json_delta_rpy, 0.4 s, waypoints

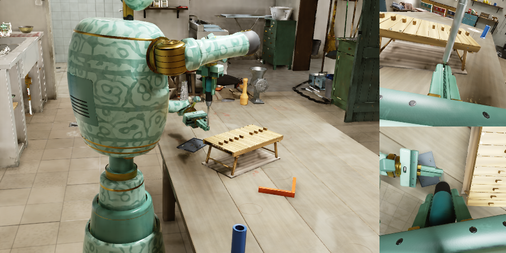R 448 -31 1039, 1 0 -100, 24 -97 0, 31. L 451 -18 863, -17 -97 -19, -98 18 0, 2. Base. Camera -816 -1275 1507, 64 69 -34, 74 -67 2

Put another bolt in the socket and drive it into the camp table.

{"right": {"position": {"x": 1.5, "y": 1.1, "z": -3.7}, "rotation": {"roll": 0.1, "pitch": 0.2, "yaw": 27.3}, "grip": 0.00}, "left": {"position": {"x": 0.3, "y": 0.1, "z": 0.9}, "grip": 0.03}}
